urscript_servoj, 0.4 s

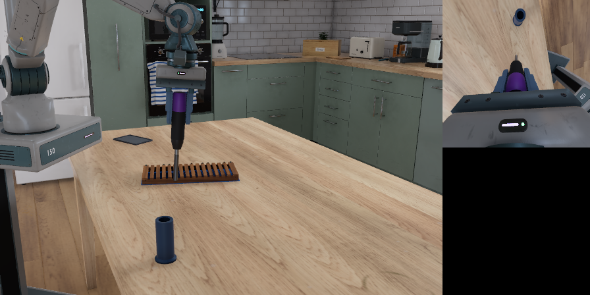R joints 40 40 40 86 -30 68 -108, 594 -155 286, -6 -5 -100, -91 -40 8, 32. Torso joints 564. Base. Camera 990 -1156 513, -27 93 -27, 96 28 0
servoj([0.7046, 0.6896, 0.6945, 1.4969, -0.5211, 1.1928, -1.8791])
rq_move(181)
set_torso([0.564])
set_base([0.000, 0.000, 0.0000])

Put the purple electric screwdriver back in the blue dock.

servoj([0.8269, 0.7910, 0.7017, 1.3528, -0.5547, 1.1962, -2.0466])
rq_move(204)
